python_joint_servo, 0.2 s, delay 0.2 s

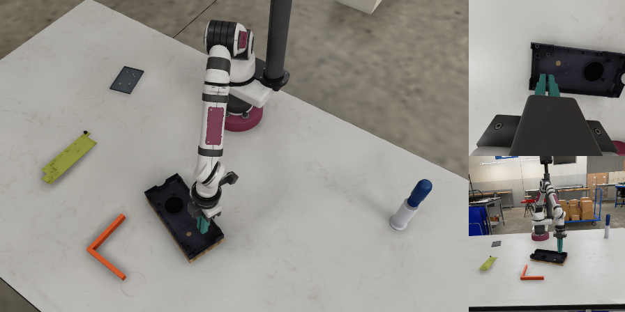R joints -26 42 96 -21 43 41, 422 174 67, 13 -5 -99, -33 -94 1, 5. Camera 766 509 1086, -47 -32 -83, -56 83 0
arm.servo_j([-0.448, 0.729, 1.672, -0.371, 0.757, 0.717])
arm.gripper.move(0.005)

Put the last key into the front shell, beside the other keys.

arm.servo_j([-0.367, 0.778, 1.660, -0.416, 0.705, 0.893])
arm.gripper.move(0.000)
